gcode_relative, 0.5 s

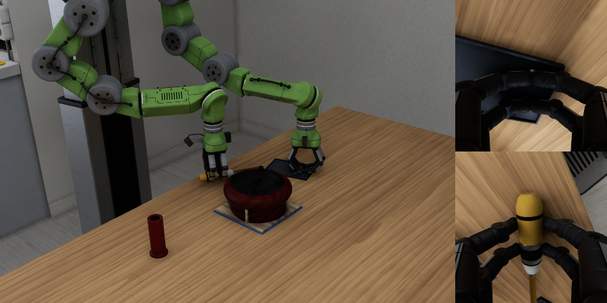R 333 -1 31, 0 -1 -100, -75 67 -1, 22, tips 18 -20 145, 18 18 145, -18 19 144, -18 -20 145. L 546 197 0, 3 -7 -100, 94 33 1, 0, tips 18 8 128, 18 -7 128, -18 -6 129, -18 7 129. Base. Camera 1258 -1321 883, -50 75 -43, 84 54 -4

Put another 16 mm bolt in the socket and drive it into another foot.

T1 G91 G1 X0.0 Y0.0 Z0.0 A0.0 B0.0 C0.0 S7.6
T2 G91 G1 X0.0 Y-0.4 Z-0.1 A0.0 B0.0 C0.0 S0.2
T2 M100 (thumb) 0.0 -1.1 0.1
